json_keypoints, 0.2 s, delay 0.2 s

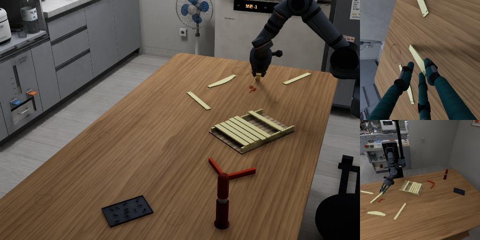R 602 -170 116, 16 -65 -74, -93 15 -33, 30. Base. Camera 183 1760 945, 35 -80 -49, -92 -39 -2
{"arm": {"points": [582.7, -91.7, 204.7, 625.4, -173.5, 124.1, 578.9, -166.3, 107.6]}, "base": [0.0, 0.0, 0.000]}

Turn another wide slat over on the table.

{"arm": {"points": [583.8, -98.4, 171.5, 620.4, -159.7, 72.2, 575.4, -149.7, 60.8]}}
